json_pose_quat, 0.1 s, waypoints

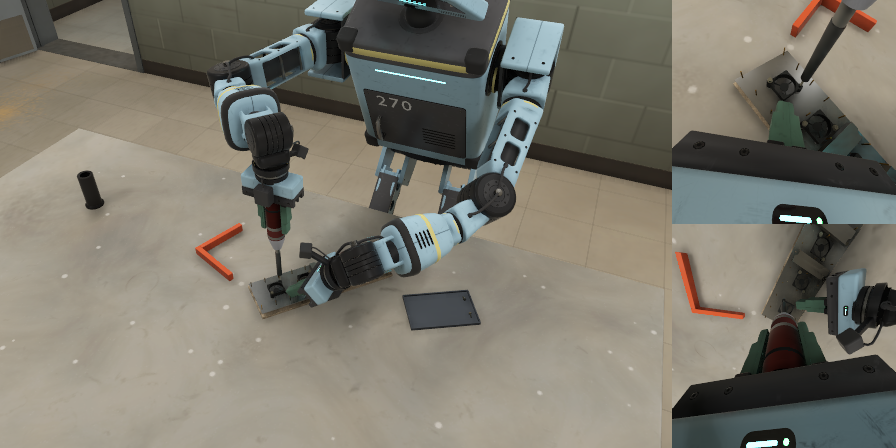R 603 -124 191, 1 -1 -100, -1 100 -1, 36. L 619 -83 30, 1 -74 -67, -100 -1 -1, 0. Base. Camera 1352 357 921, -70 -32 -64, -42 91 0
{"right": {"position": [0.603, -0.124, 0.191], "rotation": [0.004, -0.007, 1.000, -0.005], "gripper": 0.036}, "left": {"position": [0.619, -0.083, 0.030], "rotation": [0.283, 0.648, -0.644, 0.293], "gripper": 0.000}, "base": [0.000, 0.000, 0.000]}

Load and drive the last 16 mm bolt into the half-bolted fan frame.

{"right": {"position": [0.603, -0.124, 0.185], "rotation": [0.005, -0.007, 1.000, -0.002], "gripper": 0.027}, "left": {"position": [0.618, -0.083, 0.025], "rotation": [0.285, 0.651, -0.642, 0.288]}}
